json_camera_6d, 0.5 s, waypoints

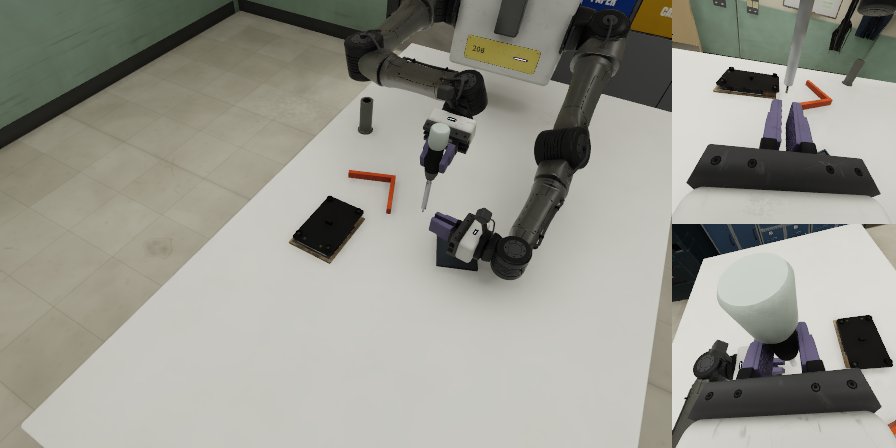R 200 -129 925, -47 86 -22, -86 -38 34, 31. L 229 -2 1027, -81 -43 39, 58 -60 55, 10. Base. Camera 865, 0 -67 -74
{"right": {"position": [0.200, -0.129, 0.925], "rotation": [-0.207, -0.346, -0.915, -0.858, -0.384, 0.339], "gripper": 0.031}, "left": {"position": [0.229, -0.002, 1.027], "rotation": [0.006, -0.671, -0.742, 0.581, -0.602, 0.549], "gripper": 0.010}, "base": [0.000, 0.000, 0.000]}

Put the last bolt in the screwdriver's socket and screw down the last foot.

{"right": {"position": [0.119, -0.155, 0.969], "rotation": [-0.206, -0.347, -0.915, -0.859, -0.384, 0.339], "gripper": 0.000}, "left": {"position": [0.238, -0.007, 1.015], "rotation": [0.004, -0.670, -0.742, 0.581, -0.602, 0.547], "gripper": 0.010}, "base": [0.000, 0.000, 0.000]}
